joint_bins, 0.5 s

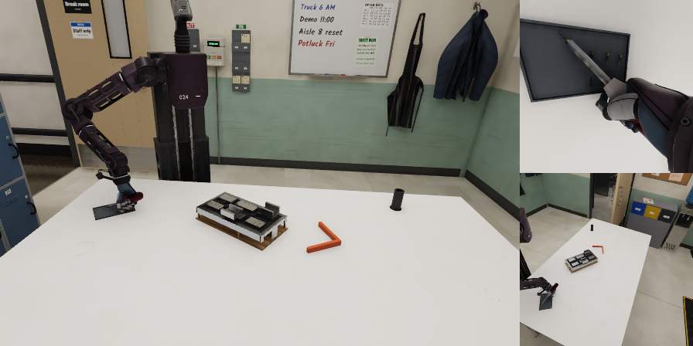R joints -22 64 -28 108 33 -39 -97, 290 -342 22, 68 -33 -66, -39 59 -70, 0, tips 30 55 86, 16 29 61, 4 28 61, -7 23 58, -18 23 57. Torso joints 769. Base. Camera 1461 -366 671, -81 43 -41, 46 89 2

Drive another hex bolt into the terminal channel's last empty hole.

125 144 108 132 135 154 96 0 128 128 128 128 128 128 128 128 128 128 128 128 128 128 128 128 128 128 128
